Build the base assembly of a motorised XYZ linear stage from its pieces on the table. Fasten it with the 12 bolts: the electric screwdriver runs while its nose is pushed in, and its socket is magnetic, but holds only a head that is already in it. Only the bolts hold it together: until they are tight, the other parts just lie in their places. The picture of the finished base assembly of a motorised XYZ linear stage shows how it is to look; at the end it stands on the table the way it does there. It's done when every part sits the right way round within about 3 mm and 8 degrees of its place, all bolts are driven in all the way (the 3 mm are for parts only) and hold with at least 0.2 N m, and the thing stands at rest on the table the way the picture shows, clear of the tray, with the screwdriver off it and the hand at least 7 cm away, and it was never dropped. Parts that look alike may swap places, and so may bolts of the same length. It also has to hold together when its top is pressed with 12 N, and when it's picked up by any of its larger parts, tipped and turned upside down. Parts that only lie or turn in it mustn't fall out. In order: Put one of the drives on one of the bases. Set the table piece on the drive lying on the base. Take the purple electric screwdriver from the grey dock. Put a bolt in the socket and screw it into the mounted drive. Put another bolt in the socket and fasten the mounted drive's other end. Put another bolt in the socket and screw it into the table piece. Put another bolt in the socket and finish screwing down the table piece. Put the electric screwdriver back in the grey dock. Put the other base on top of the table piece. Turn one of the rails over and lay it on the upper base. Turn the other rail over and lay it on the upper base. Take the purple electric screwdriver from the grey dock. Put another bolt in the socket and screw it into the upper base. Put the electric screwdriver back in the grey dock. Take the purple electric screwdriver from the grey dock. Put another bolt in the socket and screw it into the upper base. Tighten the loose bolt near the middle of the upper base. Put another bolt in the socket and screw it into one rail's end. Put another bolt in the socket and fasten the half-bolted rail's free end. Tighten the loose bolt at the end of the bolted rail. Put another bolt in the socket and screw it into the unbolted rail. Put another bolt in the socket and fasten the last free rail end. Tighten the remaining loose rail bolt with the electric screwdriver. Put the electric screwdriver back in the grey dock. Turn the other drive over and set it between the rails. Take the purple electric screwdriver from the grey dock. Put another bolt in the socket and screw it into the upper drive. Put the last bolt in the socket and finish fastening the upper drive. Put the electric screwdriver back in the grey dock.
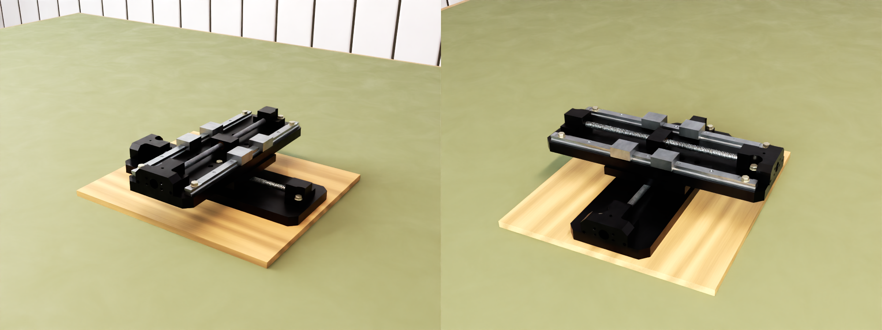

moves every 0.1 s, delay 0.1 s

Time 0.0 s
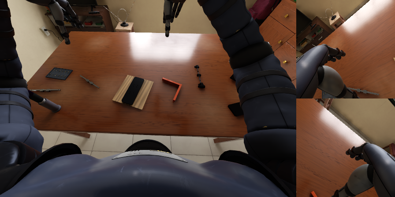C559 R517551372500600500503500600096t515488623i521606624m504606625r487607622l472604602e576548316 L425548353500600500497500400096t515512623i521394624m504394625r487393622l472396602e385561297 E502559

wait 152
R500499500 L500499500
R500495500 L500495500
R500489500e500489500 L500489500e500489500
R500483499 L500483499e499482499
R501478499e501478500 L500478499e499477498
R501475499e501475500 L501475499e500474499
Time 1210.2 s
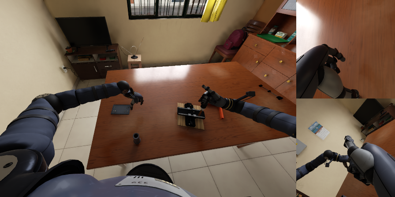C550 R567599332408496461462492592000t554600577i522537561m505534558r489532555l473536566e631566265 L478646356484598485427478435050t515498624i515408625m506457574r490460566l479461559e402580314 E509550

R500501502 L500502503 B436496551
R495497498 L497500500501501500500 B438496548
R501497494500501499500 L503499498 B442497542
R510500494500502499500 L511499499500502500500 B448497537
R516502495500502500500 L516500502 B455498531
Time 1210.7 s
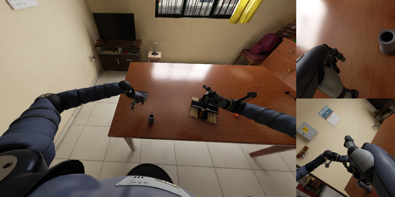C550 R568600331407496463463493593000t554600577i522537561m505534558r489532555l473536566e631566262 L479646356484598486426478436050t515498624i515408625m506457574r490460566l479461559e403580313 E509550

R514502496500502500500 L515501504500502500500e510498507 B463498526
R511500495500503499500 L513501503500503500500 B472499519
R510499494500503499500 L513500502500503500500 B482499512
R513500492500503500500 L516501501500503500500
R514501493500503500500 L517501502500503501500
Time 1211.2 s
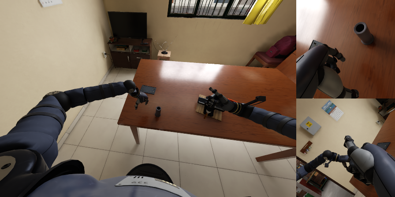C550 R574600327405496468468493594000t554600577i522537561m505534558r489532555l473536566e632565256 L486646356483598487423478440050t515498624i515408625m506457574r490460566l479461559e406580313 E509550

R512502496 L513501503499503501500
L506501501
hold
R498498498
R500499499 L500499500
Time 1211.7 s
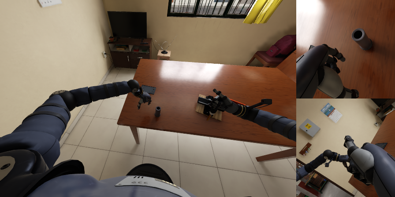C550 R577600325405496470470493595000t554600577i522537561m505534558r489532555l473536566e632564251 L490646356482597486421477443050t515498624i515408625m506457574r490460566l479461559e409581313 E509550

R502500500
hold
R500499499 L500500500
R499499499 B500500500
hold
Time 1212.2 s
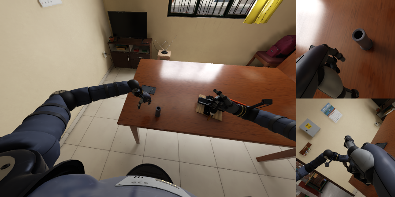C550 R577600325405496470470493595000t554600577i522537561m505534558r489532555l473536566e632564251 L490646356482597486422477442050t515498624i515408625m506457574r490460566l479461559e409581313 E509550

hold
hold
hold
hold
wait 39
R495499499500501500500 L495498498
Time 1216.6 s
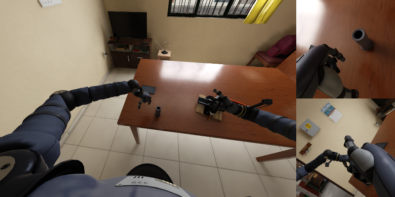C550 R577600325405496470470493595000t554600577i522537561m505534558r489532555l473536566e633564251 L490646356482597486422477442050t515498624i515408625m506457574r490460566l479461559e409581313 E509550

R479501494500503501500 L480493493
R462502489500506502500 L465489489
R453502486499508502500 L457490486
R452502487499508502500 L455495484
R454504488500508502500 L456500484
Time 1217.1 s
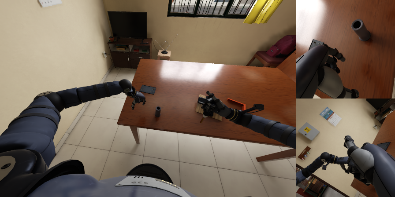C550 R564601321403492477477493597000t554600577i522537561m505534557r489532555l473536566e633565247 L478643352482597487422477442050t515498624i515408625m506457574r490460566l479461559e398578308 E509550

R455504489500508502500 L458504486
R455504487499508502500 L462507488
R454503486499507502500 L468508490
R452502486500507502500e493521504 L477506493
R451502487500508502500 L486504496
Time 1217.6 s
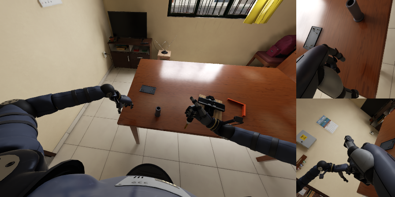C550 R539603315401487491491493599000t554600577i522537561m505534557r489532555l473536566e632572245 L457645345482597487422477442050t515498624i515408625m506457574r490460566l479461559e382574295 E509550

R452503487500508502500
R453503486500508502500
R454503485500508502500e478542501
R455503485500508502500r499501497
R459502488500507502500
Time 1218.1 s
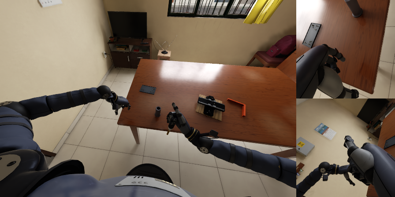C550 R513604308402482504506493600000t554600577i522537561m505534557r489532555l473536566e624591247 L453646344482597486422477442050t515498624i515408625m506457574r490460566l479461559e380573292 E509550

R466502492500506501500
R477502495501504501500r500501497
R486502496500503500500
R494501498
hold
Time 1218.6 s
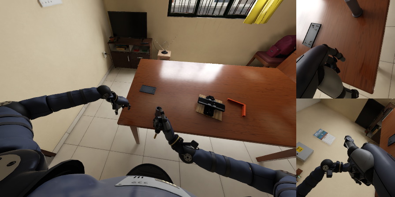C550 R498605304403478514515493599000t554600577i522537560m505534557r489531554l473536566e612607246 L453646344482597486422477442050t515498624i515408625m506457574r490460566l479461559e380573292 E509550

R500499500
hold
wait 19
R501498510501500499500
R503494527503500498500e499494517
R505490540503500497500 L499500500
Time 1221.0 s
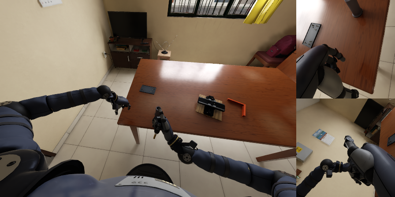C550 R498605306403479514516493598000t554600577i522537560m505534557r489531554l473536566e611608247 L453646344482597486422477442050t515498624i515408625m506457574r490460566l479461559e380573293 E509550

R505488544503501496500
R505488544503501496500
R505488544504501496500e496490526
R505488545504501496500
R505488545503501496500
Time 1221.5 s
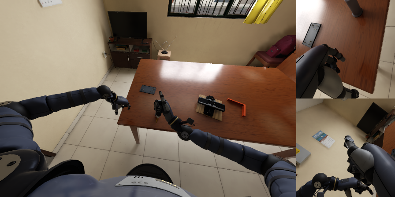C550 R500600329402483513516485598000t554600577i522537560m505534557r489531554l473536566e610603260 L453646344482597486422477442050t515498624i515408625m506457574r490460566l479461559e380573292 E509550

R504488544503501496500
R503488543503501496500e492486526
R503496533502501496500
R502507519501501497500
R502511508
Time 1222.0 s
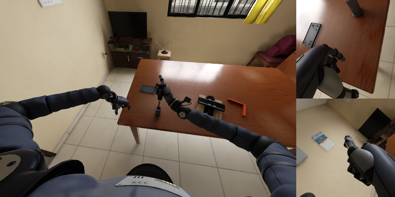C550 R501594351402488513516479596000t554600577i522537560m505534557r489531554l473536566e606597273 L453646344482597486422477442050t515498624i515408625m506457574r490460566l479461559e380573292 E509550

hold
hold
hold
hold
hold
hold
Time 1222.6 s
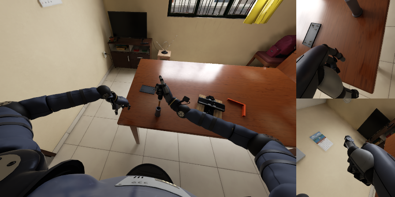C550 R502597353402489514516479596000t554600577i522537560m505534557r489531554l473536566e604597274 L453646344482597486422477442050t515498624i515408625m506457574r490460566l479461559e380573292 E509550

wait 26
R500501500
R500503500
R500504500
R500505500
R501505500
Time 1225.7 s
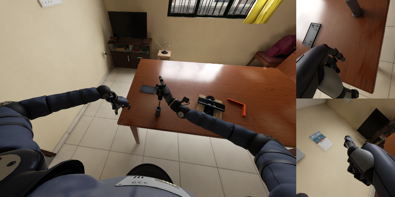C550 R502599353402489514516479596000t554600577i522537560m505534557r489531554l473536566e604597274 L453646344482597486422477442050t515498624i515408625m506457574r490460566l479461559e380573292 E509550

R501505500
R501505500
R500505500
R500505500
R500505500
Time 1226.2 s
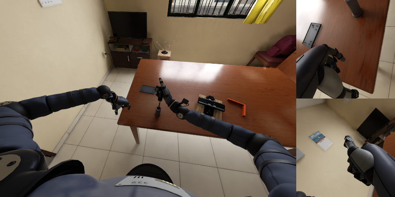C550 R502602353402489514516479596000t554600577i522537560m505534557r489531554l473536566e604597275 L453646344482597486422477442050t515498624i515408625m506457574r490460566l479461559e380573292 E509550

R500505500
R500505499
R500505499
R500505500
R500505500
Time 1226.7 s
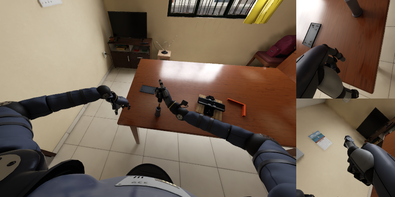C550 R502605353402489514516479596000t554600577i522537560m505534557r489531554l473536566e603598275 L453646344482597486422477442050t515498624i515408625m506457574r490460566l479461559e380573292 E509550

R500504500
R500504500
R500505500
R500504500
hold
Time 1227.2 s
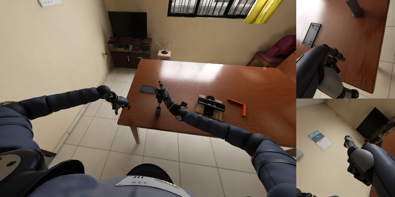C550 R502608353402489514516479596000t554600577i522537560m505534557r489531554l473536566e602598275 L453646344482597486422477442050t515498624i515408625m506457574r490460566l479461559e380573292 E509550

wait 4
R500501499
R500508499
R500517499
R500520499
R500518500
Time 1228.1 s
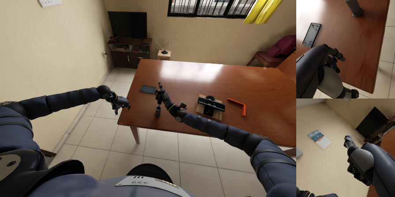C550 R502610353402489514516479596000t554600577i522537560m505534557r489531554l473536566e601599275 L453646344482597486422477442050t515498624i515408625m506457574r490460566l479461559e380573292 E509550

R499513500
R499510500e496501504
R500506500 Le500497502
hold
hold
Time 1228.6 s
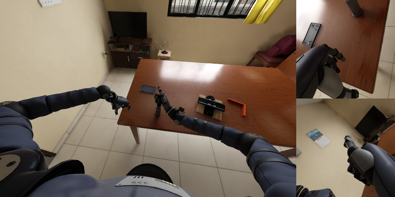C550 R502619353402489514516479596000t554600577i522537560m505534557r489531554l473536566e599600276 L453646344482597486422477442050t515498624i515408625m506457574r490460566l479461559e380572292 E509550

hold
hold
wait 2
R501501500
R501503500
R500504499
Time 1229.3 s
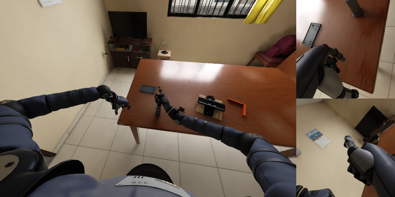C550 R502619353402489514516479596000t554600577i522537560m505534557r489531554l473536566e599600276 L453646344482597486422477442050t515498624i515408625m506457574r490460566l479461559e380572293 E509550

R500505499
R500505500
R500504500
R500504500
R500504500
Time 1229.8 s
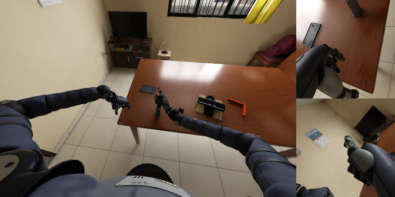C550 R502621353402489514516478596000t554600577i522537560m505534557r489531554l473536566e598601276 L453646344482597486422477442050t515498624i515408625m506457574r490460566l479461559e380572293 E509550

Rl500500498
R500499500500500500500
hold
hold
hold
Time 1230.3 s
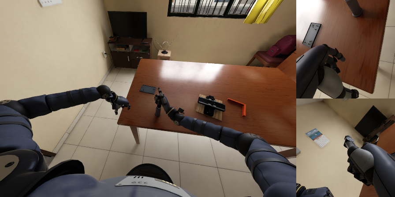C550 R502621353402490514516478596000t554600577i523537560m505534557r489531554l473536566e598601276 L453646344482597486422477442050t515498624i515408625m506457574r490460566l479461559e380572292 E509550

hold
hold
hold
R500500499i500501498r500501498
Rt503499501i500503507m500504510r500503510l500502501
Rt507497502i500514521m500515529r499515526l499509508
